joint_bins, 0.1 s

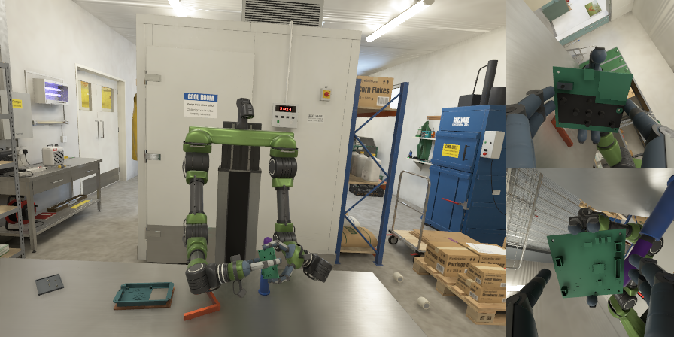R joints -11 34 63 106 -73 158, 593 110 953, -52 86 -2, -74 -46 -49, 112, tips 0 -66 145, 12 64 146, -12 64 146. L joints 15 9 94 125 -89 68, 590 122 950, 50 -87 0, -43 -25 87, 96, tips 0 56 146, 12 -56 146, -12 -56 147. Torso joints 470. Base. Camera 1473 0 1433, -98 5 -17, 4 100 6

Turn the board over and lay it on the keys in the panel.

128 128 128 128 128 128 212 128 131 128 128 125 128 128 125 128 128 128 128 128 128 128 163 128 128 128 128 128 128 128 128 128 128 128 128 128
